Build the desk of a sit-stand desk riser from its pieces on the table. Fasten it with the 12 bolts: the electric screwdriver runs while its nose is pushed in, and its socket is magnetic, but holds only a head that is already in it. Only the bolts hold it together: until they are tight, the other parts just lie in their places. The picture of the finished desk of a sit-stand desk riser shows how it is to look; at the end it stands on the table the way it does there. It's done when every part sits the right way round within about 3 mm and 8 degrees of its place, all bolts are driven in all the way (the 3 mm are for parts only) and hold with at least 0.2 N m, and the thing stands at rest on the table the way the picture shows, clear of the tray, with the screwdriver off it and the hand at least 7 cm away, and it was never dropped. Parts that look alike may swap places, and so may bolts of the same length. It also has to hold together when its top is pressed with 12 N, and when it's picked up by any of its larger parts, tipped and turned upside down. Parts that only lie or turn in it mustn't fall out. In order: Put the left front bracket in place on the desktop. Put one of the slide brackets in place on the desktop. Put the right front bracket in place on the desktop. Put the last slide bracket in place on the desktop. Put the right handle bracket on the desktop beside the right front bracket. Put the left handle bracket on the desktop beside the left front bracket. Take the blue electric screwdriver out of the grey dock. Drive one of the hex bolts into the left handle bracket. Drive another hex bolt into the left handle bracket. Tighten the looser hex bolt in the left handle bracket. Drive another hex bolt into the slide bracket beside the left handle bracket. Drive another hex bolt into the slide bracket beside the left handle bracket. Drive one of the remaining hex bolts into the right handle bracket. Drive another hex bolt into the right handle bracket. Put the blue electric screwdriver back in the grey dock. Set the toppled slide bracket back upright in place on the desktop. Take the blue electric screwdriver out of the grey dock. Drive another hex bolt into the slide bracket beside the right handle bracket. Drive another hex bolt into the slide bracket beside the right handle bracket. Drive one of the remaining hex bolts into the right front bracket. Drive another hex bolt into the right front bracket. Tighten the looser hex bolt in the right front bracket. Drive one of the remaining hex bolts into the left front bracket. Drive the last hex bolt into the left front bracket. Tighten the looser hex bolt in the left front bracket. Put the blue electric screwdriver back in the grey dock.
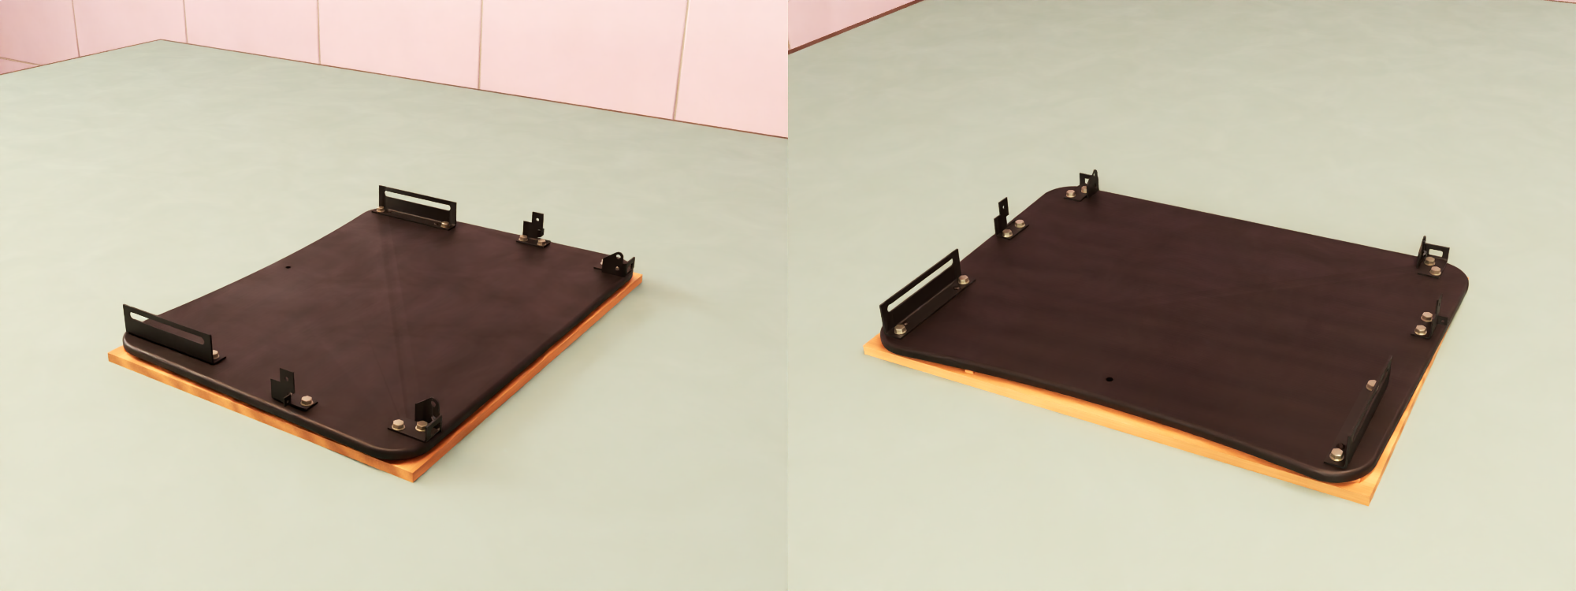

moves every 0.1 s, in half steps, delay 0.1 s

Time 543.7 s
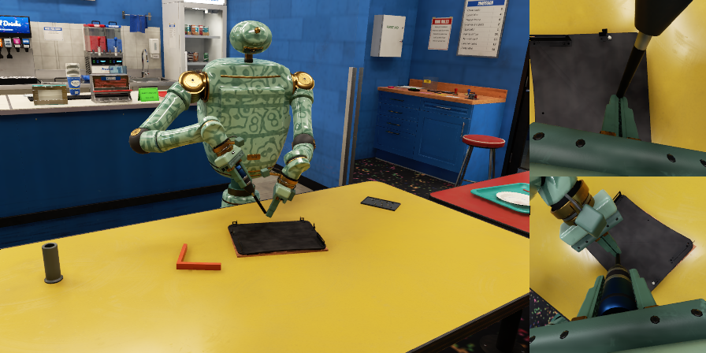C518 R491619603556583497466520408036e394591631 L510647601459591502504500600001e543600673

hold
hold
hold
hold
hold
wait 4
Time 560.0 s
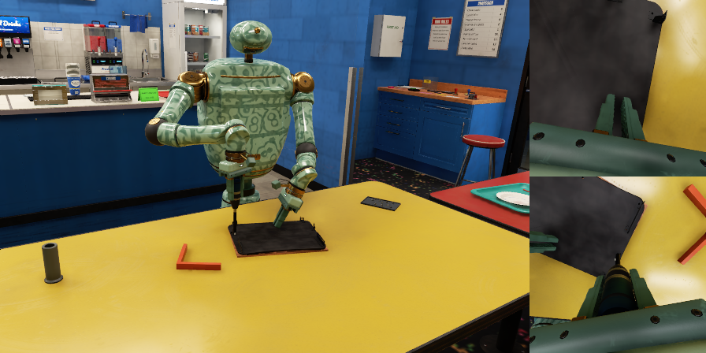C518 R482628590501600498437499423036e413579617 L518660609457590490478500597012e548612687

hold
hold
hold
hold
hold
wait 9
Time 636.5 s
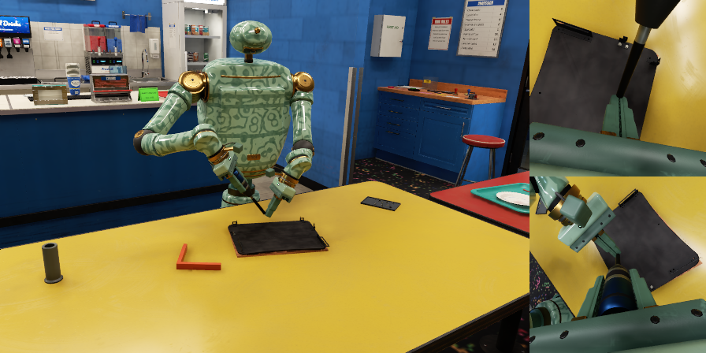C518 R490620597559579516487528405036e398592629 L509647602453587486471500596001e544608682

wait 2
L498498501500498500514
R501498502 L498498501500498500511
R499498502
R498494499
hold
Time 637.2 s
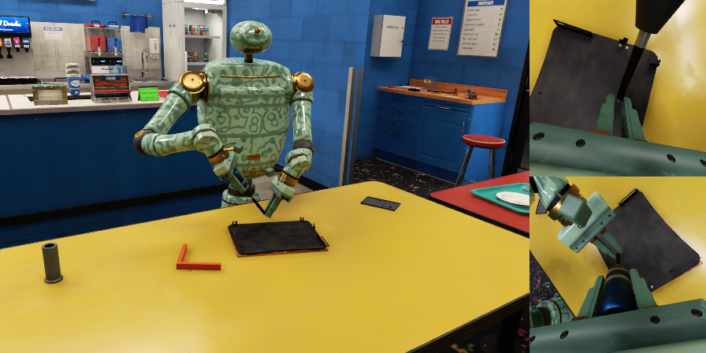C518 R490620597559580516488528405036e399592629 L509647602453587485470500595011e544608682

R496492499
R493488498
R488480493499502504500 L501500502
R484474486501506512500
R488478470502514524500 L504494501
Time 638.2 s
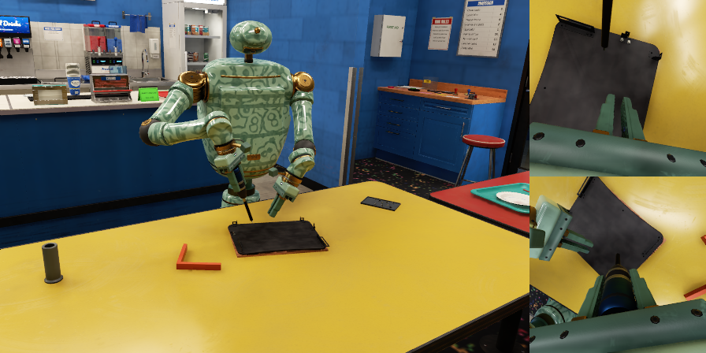C518 R487618583529596507457519412036e410579617 L513648602454588487473500596011e546608682

R508514461490526534500 L529556499502508493500
R506508476494518522500 L513542501
R501502489497510511500 L502524501
R499500498 L500510500
R500498500498500501500
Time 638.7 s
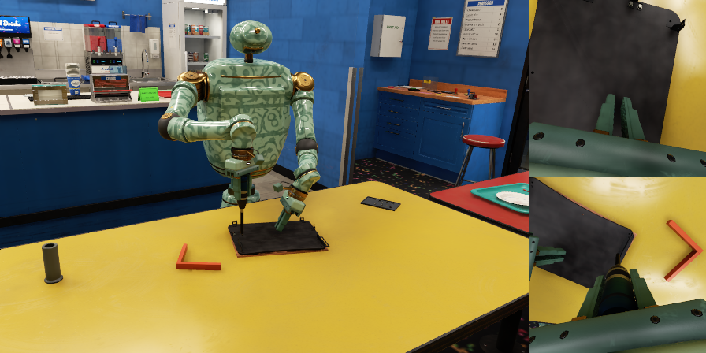C518 R489622574502600499437500423036e425573612 L519660601457590491478499597011e547606679

hold
hold
L499502502
hold
hold
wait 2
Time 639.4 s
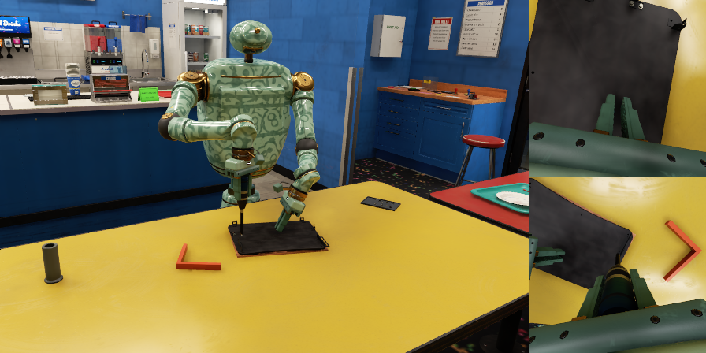C518 R489622573502600498437499423036e425573612 L519660601457590490477500597011e547606679

hold
hold
hold
hold
hold
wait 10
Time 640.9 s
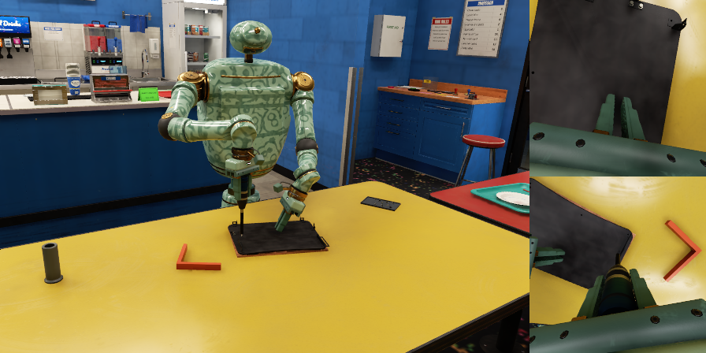C518 R489622573502600498437499423036e425573612 L519660601457590490477500597011e547606679

hold
hold
hold
hold
hold
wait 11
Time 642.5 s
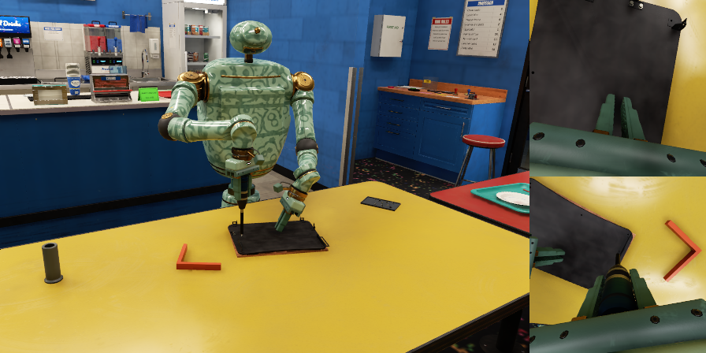C518 R489622573502600498437499423036e425573612 L519660601457590490477500597011e547606679

hold
hold
hold
hold
hold
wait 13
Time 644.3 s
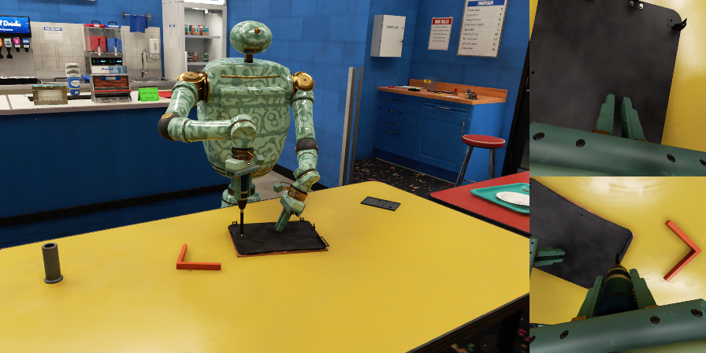C518 R489622573502600498437499423036e425573612 L519660601457590490477500597011e547606679

hold
hold
hold
hold
hold
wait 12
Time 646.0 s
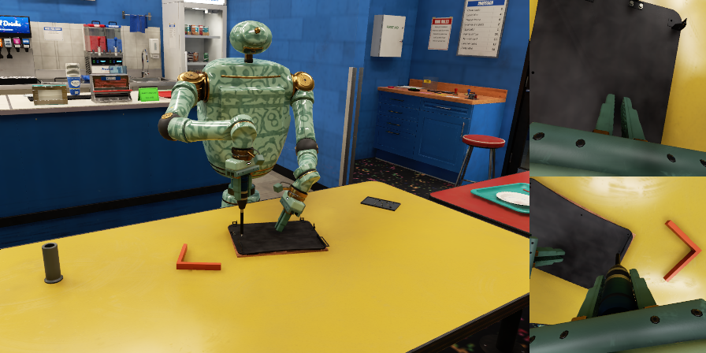C518 R489622573502600498437499423036e425573612 L519660601457590490477500597011e547606679

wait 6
R499498502
R499500502
R499504504
R498506507
R496506507
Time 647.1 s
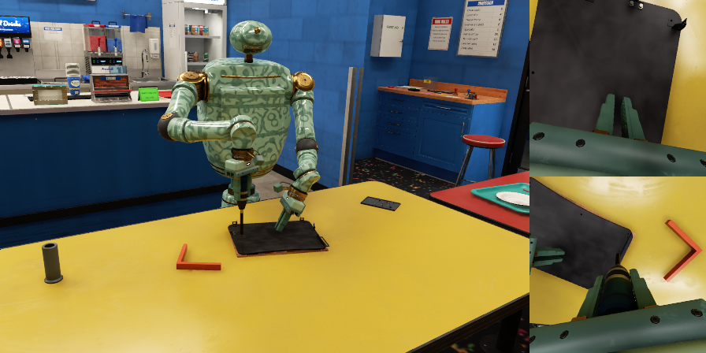C518 R489623574502600498437499423036e425574613 L519660601457590490477500597011e547606679

R497506505
R497508503
R497508503
R498506501
R498506501
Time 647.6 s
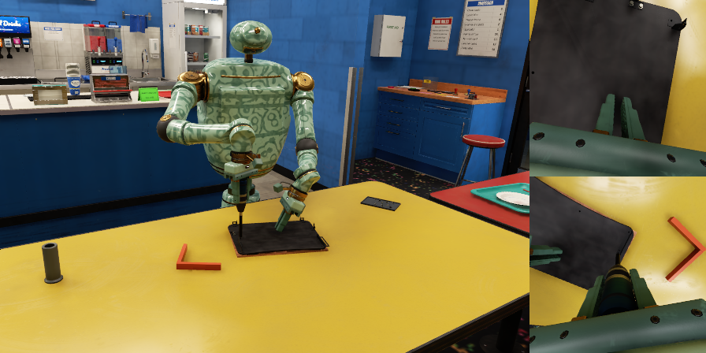C518 R488625575502600498437500423036e424575613 L519660601457590490477500597011e547606679

R498506501
R499506502
R499504502
R499502502
R499502502
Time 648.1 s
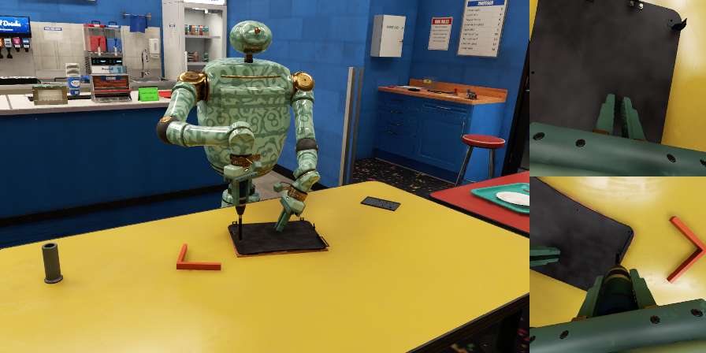C518 R488628575502600498437499423036e423577614 L519660601457590490477500597011e547606679

R500504500
R500504500
R501498502 L500498500
R498498501
R498498501
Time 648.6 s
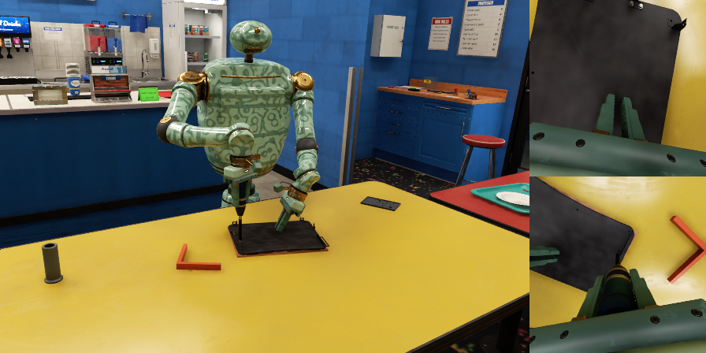C518 R488628575502600498437499423036e423577614 L519660601457590490477500597011e547605679

L499500502
hold
hold
hold
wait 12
R500496500
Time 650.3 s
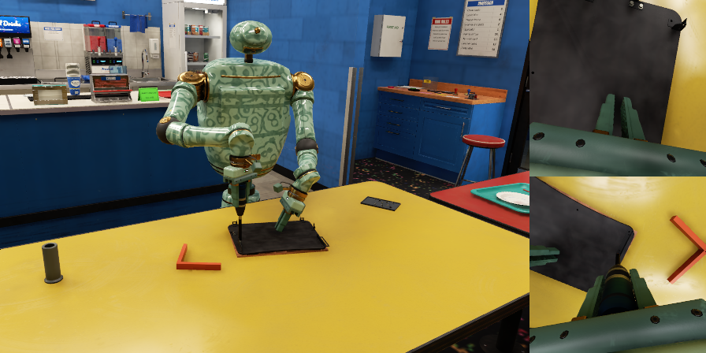C518 R487628575502600498437500423036e423577614 L519660601457590490477500597011e547605679

hold
R500494500
R500494500
hold
R501498502
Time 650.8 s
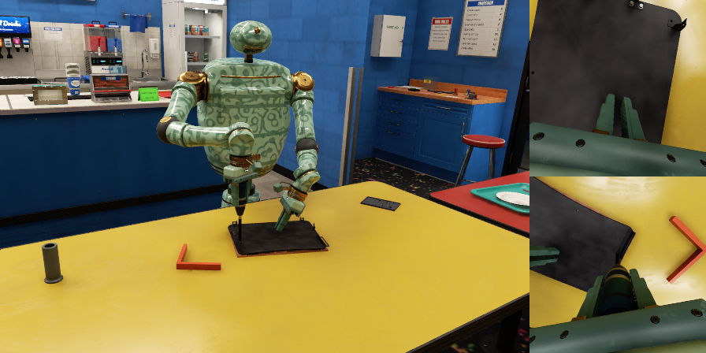C518 R487628575501600498437499423036e423577614 L519660601457590490477500597011e547605679

R501500502
R501502502
R500502500
R500496500
hold
hold
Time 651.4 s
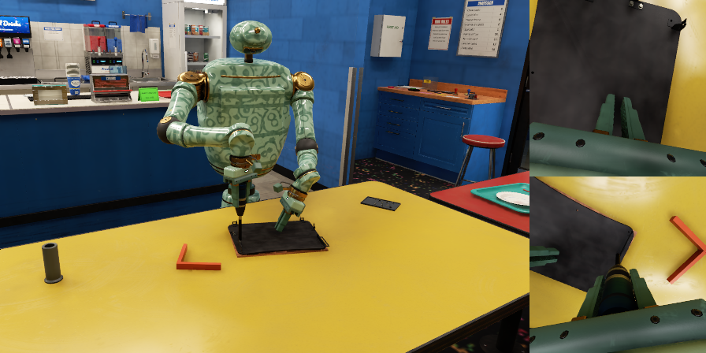C518 R488628575502600498437500423036e424577614 L519660601457590490477500597011e547605679

hold
hold
R501498502
hold
hold
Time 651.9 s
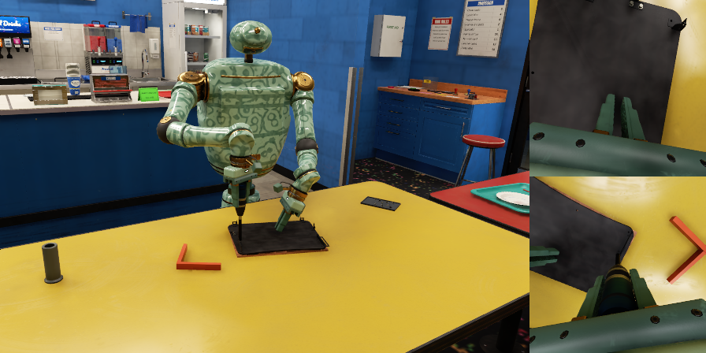C518 R488628575502600498437499423036e423577614 L519660601457590490477500597011e547605679

hold
hold
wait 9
R500496500
hold
R500494500
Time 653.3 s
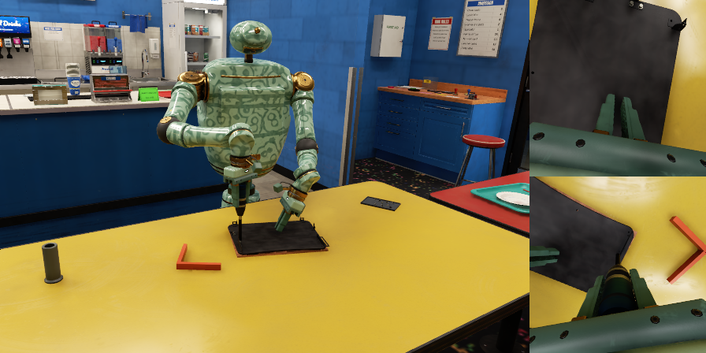C518 R488628575502600498437500423036e424577614 L519660601457590490477500597011e547605679

hold
R501498502
R501500502
R501500502
R501500502
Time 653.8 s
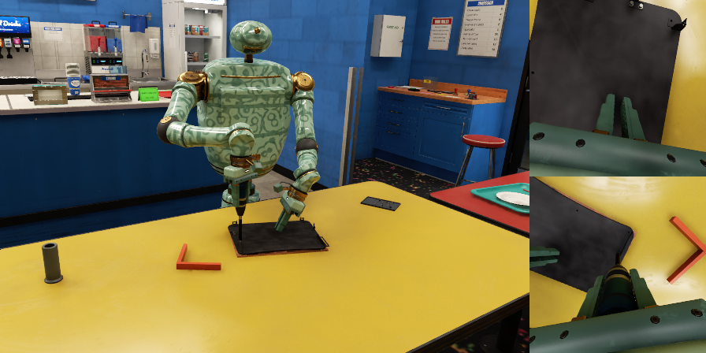C518 R488628575502600498437500423036e424577614 L519660601457590490477500597011e547605679

R501502502
R501502502
R499502502
hold
R499500502
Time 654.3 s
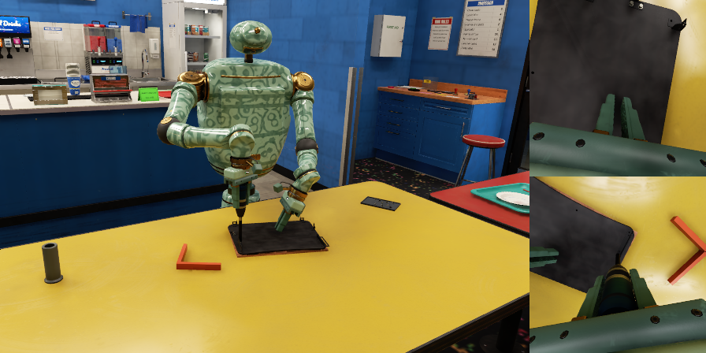C518 R488629575502600498437499423036e424577614 L519660601457590490477500597011e547605679

R501502502
R501496502500500500500
hold
hold
R500498500
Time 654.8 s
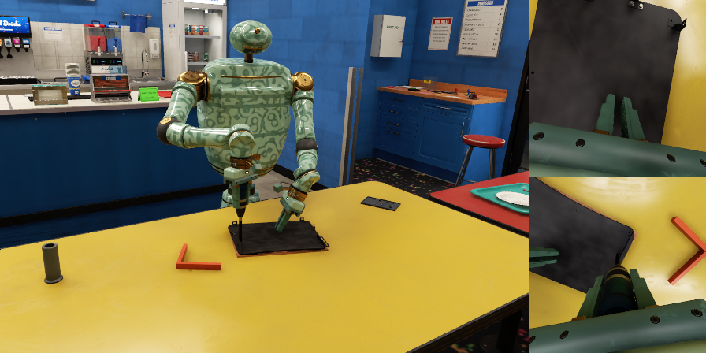C518 R488629575502600498437499423036e423577614 L519660601457590490477500597011e547605679

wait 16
L500504500
R500500500
R500504500
R500506500
R500508500
